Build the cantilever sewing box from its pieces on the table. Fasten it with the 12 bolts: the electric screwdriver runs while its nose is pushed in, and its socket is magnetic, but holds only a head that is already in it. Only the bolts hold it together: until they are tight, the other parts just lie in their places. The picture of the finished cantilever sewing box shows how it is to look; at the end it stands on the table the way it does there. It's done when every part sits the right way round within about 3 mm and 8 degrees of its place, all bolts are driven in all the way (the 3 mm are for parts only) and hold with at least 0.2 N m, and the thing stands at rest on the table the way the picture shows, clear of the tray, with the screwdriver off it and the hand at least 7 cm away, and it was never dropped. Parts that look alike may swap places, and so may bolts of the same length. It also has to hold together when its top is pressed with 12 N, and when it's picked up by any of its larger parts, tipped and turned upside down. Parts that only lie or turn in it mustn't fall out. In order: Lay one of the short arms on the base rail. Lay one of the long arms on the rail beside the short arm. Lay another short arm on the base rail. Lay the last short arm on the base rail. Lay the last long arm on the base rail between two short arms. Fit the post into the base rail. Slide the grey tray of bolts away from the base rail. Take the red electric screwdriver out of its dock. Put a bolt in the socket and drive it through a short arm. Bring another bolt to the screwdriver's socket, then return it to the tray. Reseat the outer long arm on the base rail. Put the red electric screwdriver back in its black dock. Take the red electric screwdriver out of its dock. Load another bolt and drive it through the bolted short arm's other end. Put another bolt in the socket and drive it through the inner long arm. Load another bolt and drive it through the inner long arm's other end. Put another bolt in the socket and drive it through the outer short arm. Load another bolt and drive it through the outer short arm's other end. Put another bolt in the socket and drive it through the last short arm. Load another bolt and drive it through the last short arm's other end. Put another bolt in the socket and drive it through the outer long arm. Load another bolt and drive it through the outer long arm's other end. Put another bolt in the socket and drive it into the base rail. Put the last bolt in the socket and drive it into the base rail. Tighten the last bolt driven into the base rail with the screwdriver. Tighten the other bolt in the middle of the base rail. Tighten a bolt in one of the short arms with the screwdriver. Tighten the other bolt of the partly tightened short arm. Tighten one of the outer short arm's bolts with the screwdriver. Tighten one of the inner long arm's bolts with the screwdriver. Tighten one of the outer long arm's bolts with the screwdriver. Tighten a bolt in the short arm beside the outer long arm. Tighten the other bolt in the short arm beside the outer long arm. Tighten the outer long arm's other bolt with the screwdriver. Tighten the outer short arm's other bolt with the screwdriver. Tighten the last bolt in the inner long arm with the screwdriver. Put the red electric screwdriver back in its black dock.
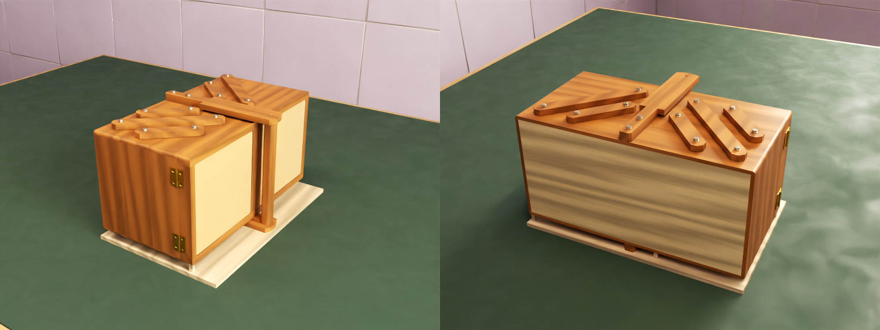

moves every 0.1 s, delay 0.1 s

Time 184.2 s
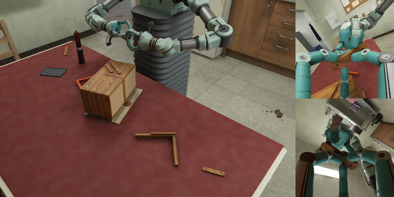C538 R474630561583506445555503584015t500487629i515505631m484505631e407639660 L472630554416497554554496584032t500524633i521488633m479488633e591620532

R500499502501499501500 L524500497
R498499501503498504500 L535501494
R496500501507497507500 L545502491
R493502500510495511500 L552503489
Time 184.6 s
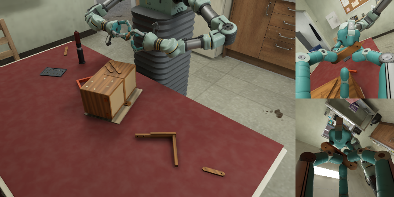C538 R474630561584510447553502585015t500487629i515505631m484505631e406637659 L481631552416497554554496584034t500525633i522487633m478487633e598617534

R491503499514494514500 L555503488
R488504499516493517500 L549502489
R486504499517494519500 L539501492
R483504499518496520500 L525499496
